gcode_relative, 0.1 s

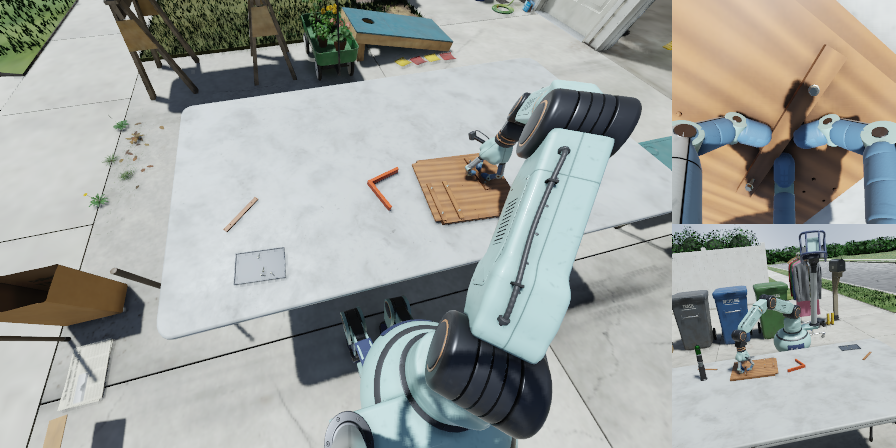R 448 -439 13, 0 0 -100, -3 -100 0, 22, tips 0 -20 131, 15 9 131, -16 10 131. Base. Head -14 62. Camera 41 195 650, 46 -11 -88, -24 -97 0

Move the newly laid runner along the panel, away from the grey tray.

G91 G1 X0.0 Y0.0 Z0.0 A0.0 B0.0 C0.0 S18.6
M100 (thumb) 0.0 1.1 0.1
